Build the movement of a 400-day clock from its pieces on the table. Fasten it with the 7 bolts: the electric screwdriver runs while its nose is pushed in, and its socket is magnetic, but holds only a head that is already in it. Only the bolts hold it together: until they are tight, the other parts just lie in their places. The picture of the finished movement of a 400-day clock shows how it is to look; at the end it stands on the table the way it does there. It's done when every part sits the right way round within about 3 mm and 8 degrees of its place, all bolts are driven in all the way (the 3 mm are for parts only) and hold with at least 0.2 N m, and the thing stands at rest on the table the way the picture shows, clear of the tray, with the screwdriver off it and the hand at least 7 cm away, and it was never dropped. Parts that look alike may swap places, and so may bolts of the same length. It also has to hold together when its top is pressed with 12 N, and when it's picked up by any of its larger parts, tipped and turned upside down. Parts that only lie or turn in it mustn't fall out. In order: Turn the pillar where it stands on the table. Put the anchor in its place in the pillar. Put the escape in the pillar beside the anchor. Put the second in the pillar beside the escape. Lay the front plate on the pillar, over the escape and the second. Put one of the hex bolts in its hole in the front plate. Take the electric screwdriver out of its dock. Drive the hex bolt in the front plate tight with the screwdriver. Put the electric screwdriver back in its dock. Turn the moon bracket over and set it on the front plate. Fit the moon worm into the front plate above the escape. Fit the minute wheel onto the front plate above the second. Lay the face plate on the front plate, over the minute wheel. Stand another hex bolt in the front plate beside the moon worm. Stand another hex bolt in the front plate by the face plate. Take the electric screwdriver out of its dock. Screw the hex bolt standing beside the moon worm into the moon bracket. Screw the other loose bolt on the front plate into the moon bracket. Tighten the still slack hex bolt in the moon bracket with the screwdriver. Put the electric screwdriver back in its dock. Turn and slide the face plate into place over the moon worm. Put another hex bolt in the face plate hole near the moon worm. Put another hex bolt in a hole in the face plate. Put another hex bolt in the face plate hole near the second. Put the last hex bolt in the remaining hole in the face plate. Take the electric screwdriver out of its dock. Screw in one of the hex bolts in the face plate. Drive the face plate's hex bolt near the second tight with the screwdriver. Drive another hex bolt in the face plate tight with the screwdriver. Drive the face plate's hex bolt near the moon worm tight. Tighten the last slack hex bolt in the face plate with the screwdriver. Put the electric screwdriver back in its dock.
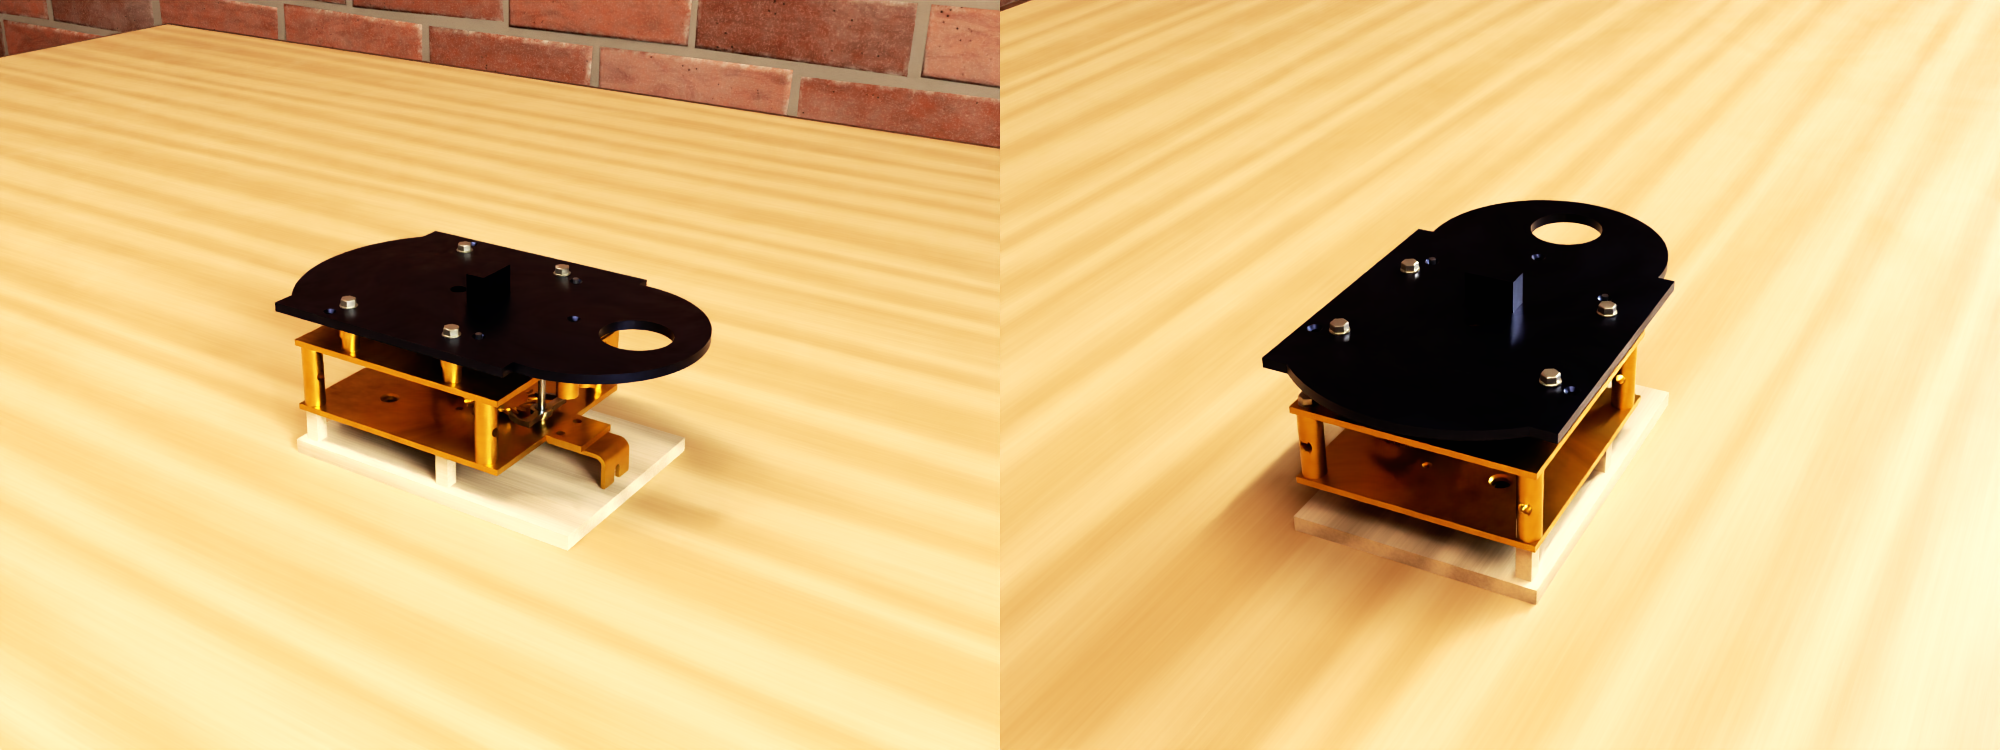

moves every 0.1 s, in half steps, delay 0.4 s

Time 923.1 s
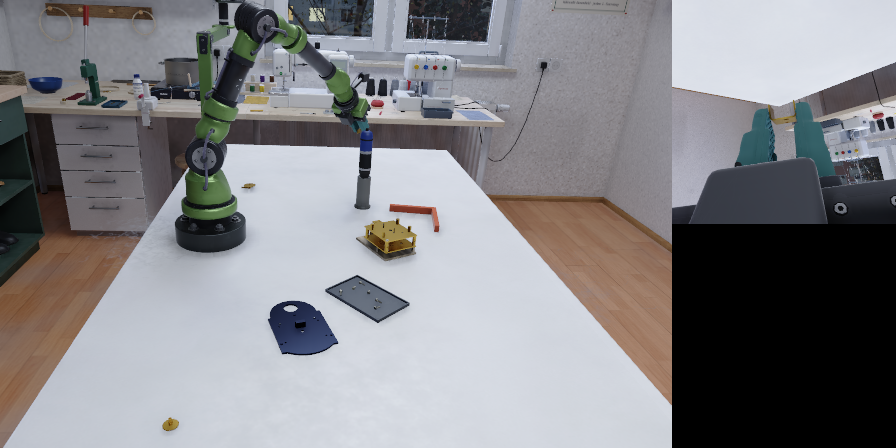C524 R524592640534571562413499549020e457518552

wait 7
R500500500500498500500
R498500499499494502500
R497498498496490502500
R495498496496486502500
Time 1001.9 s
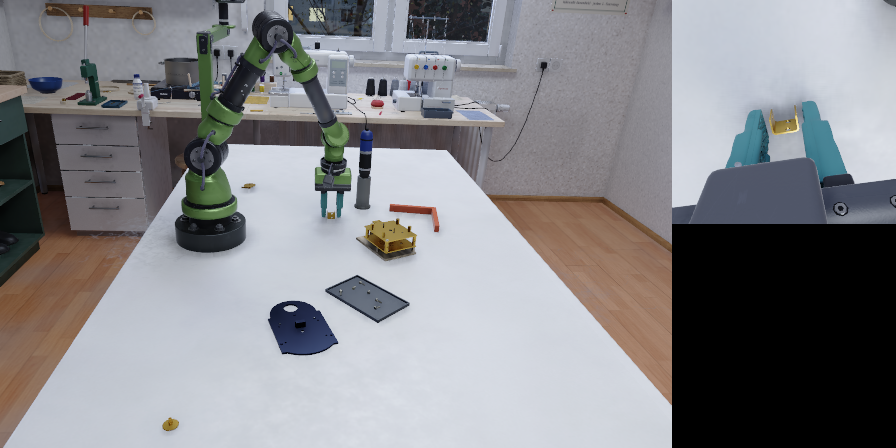C524 R504641582500599511600499506030e467522547

R497472510454500499500
R498482513441500497500
R501488513435500495503
R501494513435500495500
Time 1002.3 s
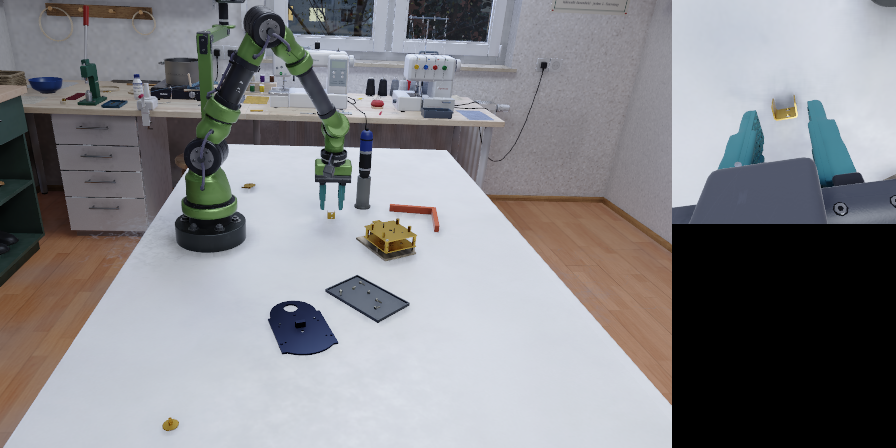C524 R504634582500600504600500506038e462519550

R499498514435500495500
R499510514439500495500
R498524513448500497500
R497530510461500496500
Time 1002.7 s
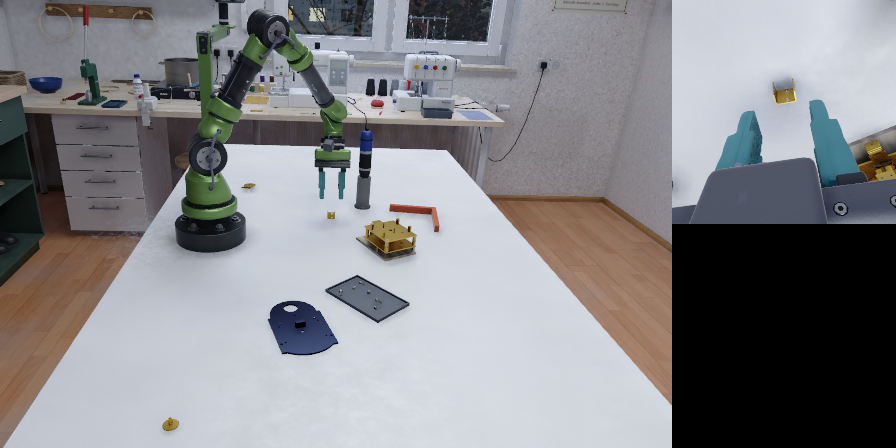C524 R503630586503592461600500506041e467525567

R498526506475500497500
R500516503486500499500
hold
hold
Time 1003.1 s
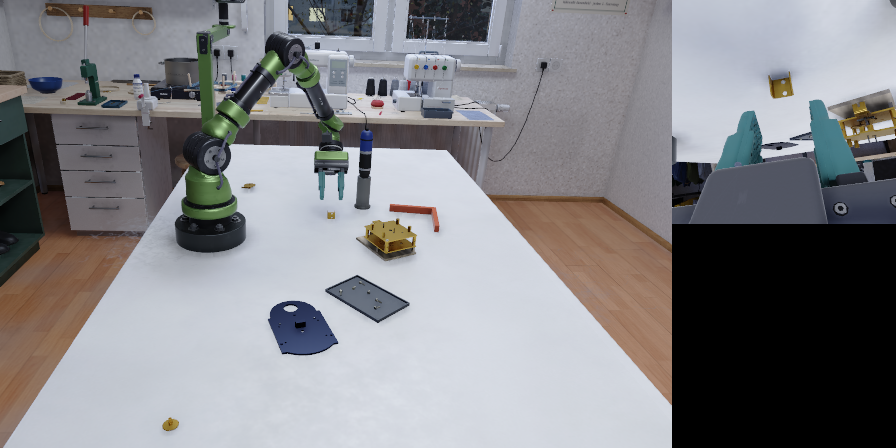C524 R503633589505568427600499506041e473540586

hold
hold
hold
hold
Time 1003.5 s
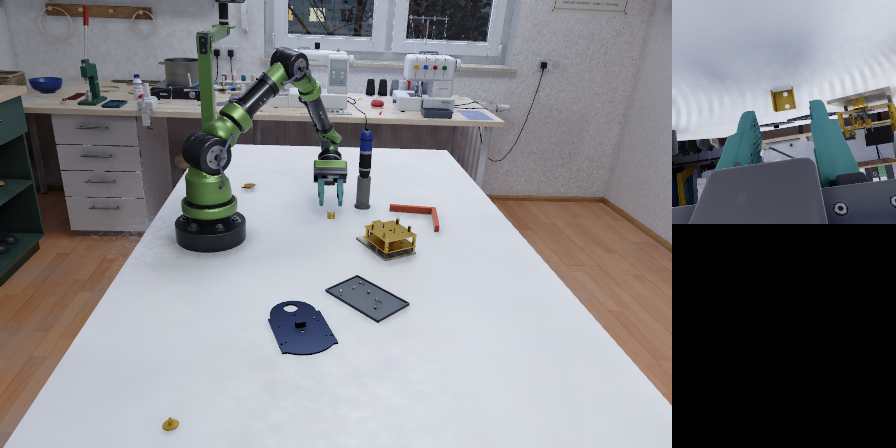C524 R503636590506561421600499507041e474544590

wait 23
R498500499500500500497
R500506493
R501514486500498500500
R501516481500498500497
R501514481500500500497
R503512482
R502512484499500502497
